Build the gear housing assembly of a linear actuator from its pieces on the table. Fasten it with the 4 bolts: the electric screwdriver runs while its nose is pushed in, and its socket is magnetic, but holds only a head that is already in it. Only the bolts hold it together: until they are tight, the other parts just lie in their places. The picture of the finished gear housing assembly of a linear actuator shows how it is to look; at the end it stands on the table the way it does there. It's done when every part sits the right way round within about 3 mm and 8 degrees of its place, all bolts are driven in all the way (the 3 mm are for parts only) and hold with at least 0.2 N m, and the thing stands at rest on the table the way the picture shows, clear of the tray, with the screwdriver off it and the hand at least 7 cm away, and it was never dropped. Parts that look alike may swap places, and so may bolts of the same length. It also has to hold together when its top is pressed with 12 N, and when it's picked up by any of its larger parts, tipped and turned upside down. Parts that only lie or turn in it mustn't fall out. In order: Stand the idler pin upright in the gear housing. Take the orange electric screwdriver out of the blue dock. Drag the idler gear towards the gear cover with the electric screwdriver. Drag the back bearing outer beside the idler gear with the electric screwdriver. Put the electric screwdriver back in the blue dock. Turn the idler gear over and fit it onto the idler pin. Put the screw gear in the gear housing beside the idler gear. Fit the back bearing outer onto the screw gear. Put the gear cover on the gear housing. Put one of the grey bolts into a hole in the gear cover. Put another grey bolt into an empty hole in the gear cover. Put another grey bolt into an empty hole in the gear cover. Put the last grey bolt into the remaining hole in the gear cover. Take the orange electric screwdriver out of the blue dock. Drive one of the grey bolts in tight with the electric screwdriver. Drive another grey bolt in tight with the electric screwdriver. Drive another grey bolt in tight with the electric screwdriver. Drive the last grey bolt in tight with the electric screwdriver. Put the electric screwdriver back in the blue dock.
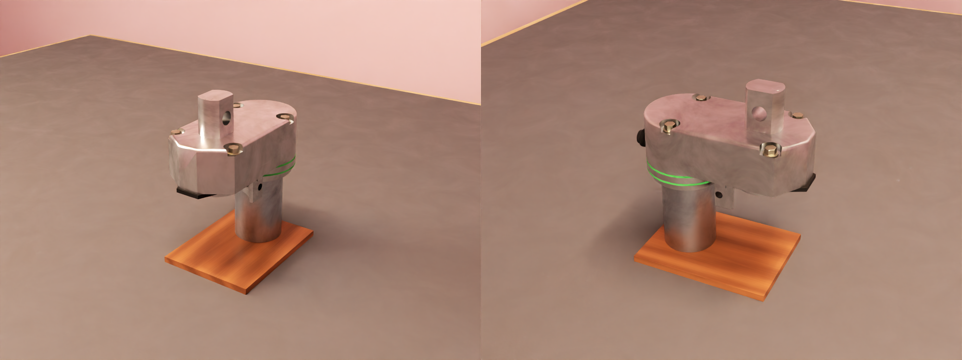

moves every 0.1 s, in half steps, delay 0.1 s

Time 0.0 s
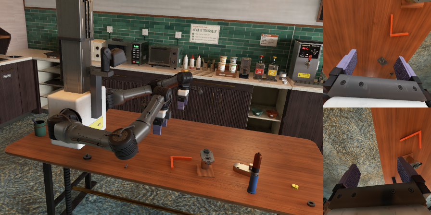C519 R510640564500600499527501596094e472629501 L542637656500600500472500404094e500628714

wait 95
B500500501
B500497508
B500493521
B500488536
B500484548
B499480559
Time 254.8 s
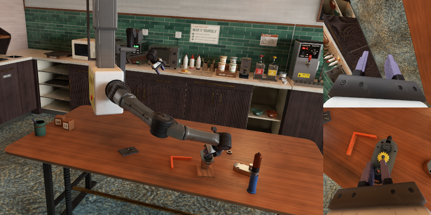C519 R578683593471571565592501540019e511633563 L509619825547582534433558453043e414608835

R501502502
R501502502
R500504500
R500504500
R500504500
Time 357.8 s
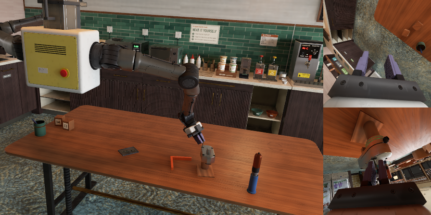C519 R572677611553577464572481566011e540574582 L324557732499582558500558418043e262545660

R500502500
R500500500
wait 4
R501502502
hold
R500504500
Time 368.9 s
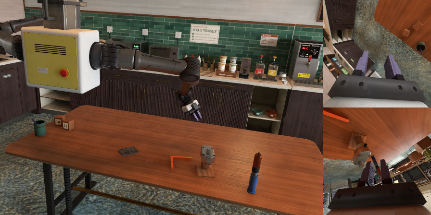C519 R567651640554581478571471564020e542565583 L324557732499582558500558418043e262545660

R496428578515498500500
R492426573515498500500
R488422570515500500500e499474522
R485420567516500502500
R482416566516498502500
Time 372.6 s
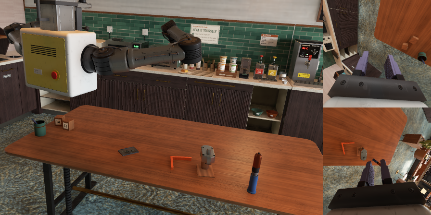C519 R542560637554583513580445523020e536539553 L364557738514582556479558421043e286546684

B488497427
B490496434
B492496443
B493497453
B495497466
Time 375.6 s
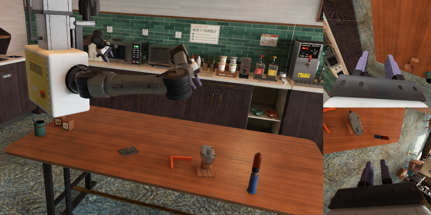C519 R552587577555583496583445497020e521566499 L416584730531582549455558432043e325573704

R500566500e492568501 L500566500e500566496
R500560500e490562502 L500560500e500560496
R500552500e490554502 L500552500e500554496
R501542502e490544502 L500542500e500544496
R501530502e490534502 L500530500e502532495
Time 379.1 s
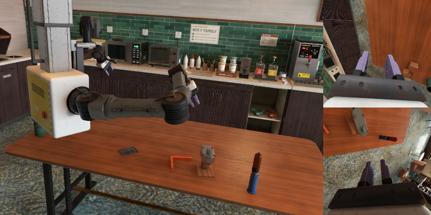C519 R553609577555583496583445497020e521588499 L415606730531582549455558432043e325594704

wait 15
R492508508502502499500
R481520517504504500500
R463534531507508501500
R448546542511510500506
R439556552514514498500
R437564555515516500512
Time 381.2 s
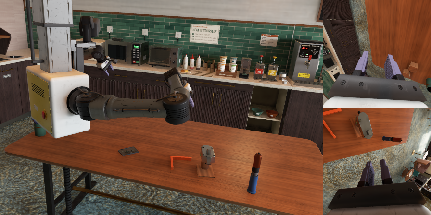C519 R546615583555583497583445490020e523590504 L416606730531582549455558432043e325594704

R435566558518516501500
R435564558520518500509e512522560
R433564557520520502500 Le500500500
R434566559520520502506e507530569
R434568559520520502500 L500502500
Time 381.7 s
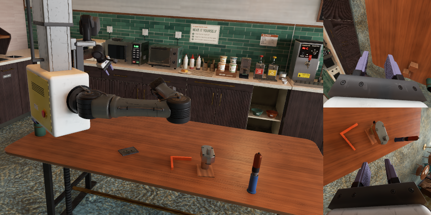C519 R528632598555583502579448467038e526596519 L416605730531581549456558432043e324593704

R434562559522520501508
R434566559523522503500
R435566556523522503507
R435566556523522503500
R433566557523522503503e483532577
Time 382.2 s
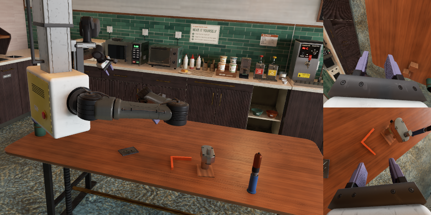C519 R511650614555583508571459443059e526608539 L416605730531582549455558432043e325595704

R434566559523522503500e477526579
R435564558523520503500e475530578
R433566557522520506500e470532578
R433562557522520506500
R434562559521520504500e459528576
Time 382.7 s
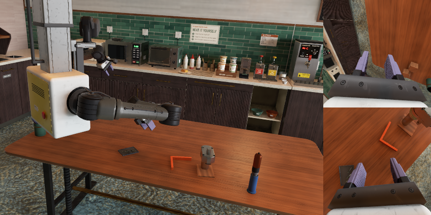C519 R493668629554583514559474423062e519617561 L415606730531582549455558432043e325595704

R432568555519518505500e455532573
R436566553518516506500
R439572552518516506500
R448576546517516504500
R457578536515512505500
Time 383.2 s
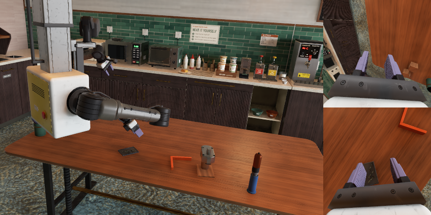C519 R476685644554582519545491411062e507629578 L416606730531582549455558432043e325594704

R473570522510510504500
R487558510508506503500
R497544503e486520502
R500532500
R501518502500500500500
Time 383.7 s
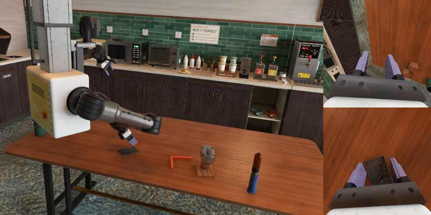C519 R470702650553582522538500407062e498641582 L416606730531582549455558432043e325594704

hold
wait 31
R500500500500500500494
hold
hold
hold
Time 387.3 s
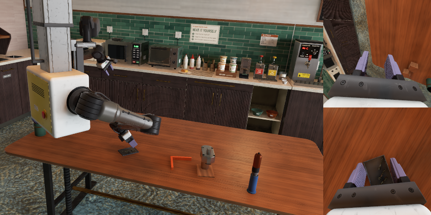C519 R470704650553582522538500407062e497642582 L416606730531582549455558432043e325594704

hold
R500500500500500500494
hold
R500500500500500500494
hold
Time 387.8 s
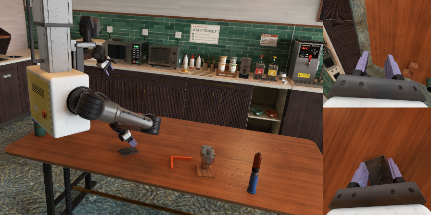C519 R470704650553582522538500407046e497642582 L416606730531582549455558432043e325594704

R500500500500500500494
hold
R500500500500500500494
hold
R500500500500500500494
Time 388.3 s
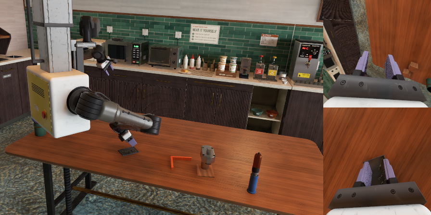C519 R470704650553582522538500407032e497642582 L416606730531582549455558432043e325594704

hold
R500500500500500500494
hold
R500500500500500500495
hold
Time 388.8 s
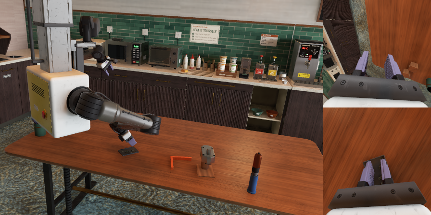C519 R470704650553582522538500407016e497642582 L416606730531582549455558432043e325594704

hold
R502504499
R502512499
R504520498
R502524499500498500500
R503526501
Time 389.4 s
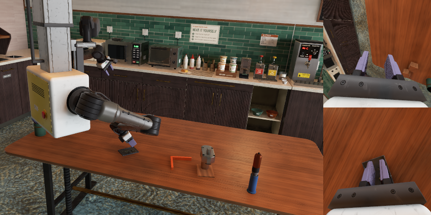C519 R470707650553582522538500407015e497643582 L416606730531582549455558432043e325594704

R503526501502498499500
R503524501
R500524500
R500518500
R500510500
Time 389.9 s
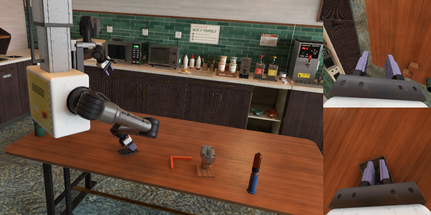C519 R471713650553581523539501408015e495646581 L416606730531582549455558432043e325594704

R500502500
hold
R500500500500500500495
R500500500
R500500500500500500495
R500500500500500500504
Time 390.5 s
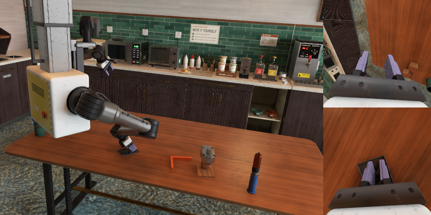C519 R471715650553581523539501408015e495647581 L416606730531582549455558432043e325594704

hold
R500500500500500500504
hold
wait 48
R500494500
R500480500
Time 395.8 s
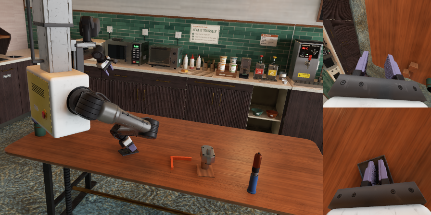C519 R471715650553581523539501408011e495647581 L416606730531582549455558432043e325594704

R504462498497498499500
R510448498490490496500
R522440495482480493500e529446507
R545440489473468488500
R567450484467460484500
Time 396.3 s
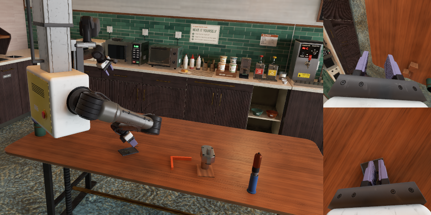C519 R473704649554581522546493411011e499639582 L415606730531582549455558432043e325594704

R580466479464458483500
R580478479463460483500
R578484480463460483500
R576488481461460484500
R575490477461460486500
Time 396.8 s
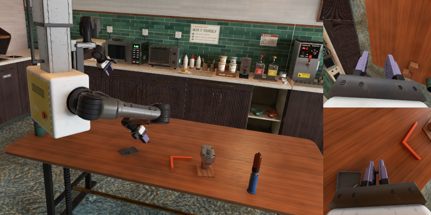C519 R492695644559579517570460441011e509623578 L416606730531582549455558432043e325594704

R572488474461460486500e522448484
R569486473460460487500
R567486474460462487500
R564486473460462487500
R564486471458462488500
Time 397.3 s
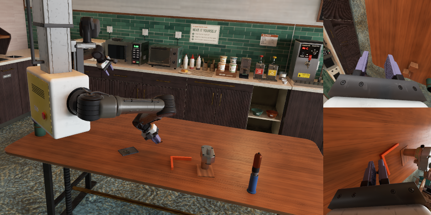C519 R511692637564576511577438488010e514610573 L416605730531582549455558432043e325595704

R564484471459462489500
R561482470457462490500e517478469
R559480466457462490500e521494456 Le498496501
R558482462457462490500e519492457
R559480464457462490500e517488458
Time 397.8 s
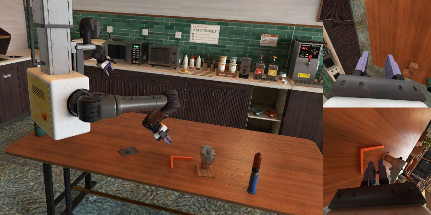C519 R528688629568573505566436539010e519604566 L416606730531582549455558432043e325596704

R556486463455464491500e517498458
R553480460456464493500e517496454
R551476457456464493500e515486454
R554470458456466493500e514484455
R551476457454466494500e512486456
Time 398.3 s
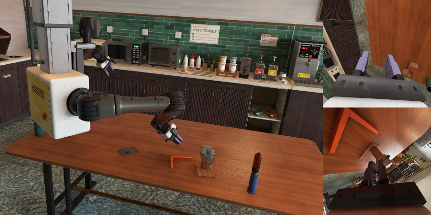C519 R543682618572569500541457580011e523601554 L416605730531582549456558432043e325595704

R549476451454466494500e512490451
R547472447454466494500e511492443 Le500504500
R546470446453466496500e510488441
R544468440451466497500e508488438 Le503506501
R545464437453468496500e505484435
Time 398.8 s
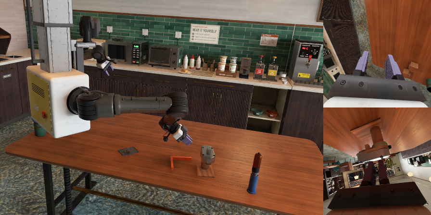C519 R556675605576564495511495599011e526598541 L416606730531582549455558432043e324594704

R545474433451468497500e503496431 Le503508501
R546478428451470497500e502496432
R544496434454472498500e499504442
R532528452461476499500 Le500502500
R518538471471482499500e501528487
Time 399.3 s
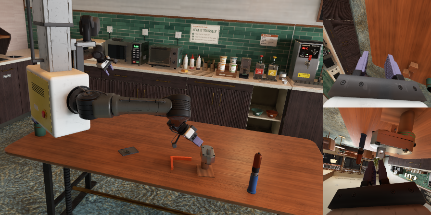C519 R568669588580560490483537591010e526596524 L416606730531582549455558432043e325595704

R507534491485490500500
R501530497e500532496
R500512500 Le500498500
Re499506498
hold
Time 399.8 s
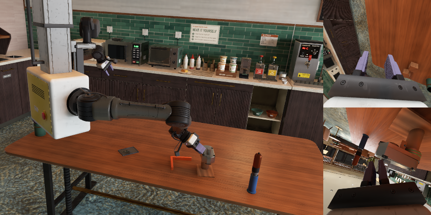C519 R570677584580559489475549583011e526602523 L416606730531582549455558432043e325595704

hold
hold
hold
hold
hold
hold
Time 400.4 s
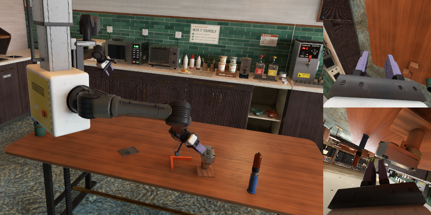C519 R570676584580559489475549584011e526602522 L416606730531582549455558432043e324594704

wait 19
R500502504504500500500
R501504506510500502500
R500506504
R501508502
R498506501
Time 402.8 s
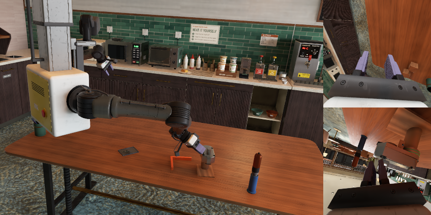C519 R570677585580560492475545586011e526603522 L416606730531582549455558432043e324594704

hold
hold
hold
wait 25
R502502499503500503500
R502504499506500504500
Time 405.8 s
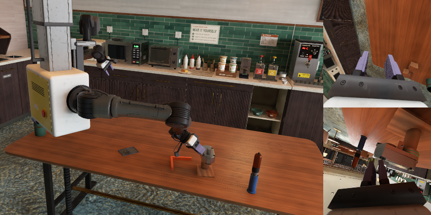C519 R570678585580560492475545586011e526603522 L416606730531582549455558432043e324594704

R502504499505500502500
R500504500
hold
R500502500
R500502500
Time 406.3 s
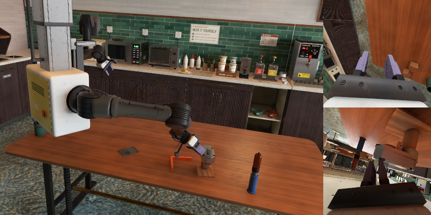C519 R571679585579561494474542587011e526604521 L416606730531582549455558432043e324594704

R500504500
hold
R500502500
R500502500
R500504500
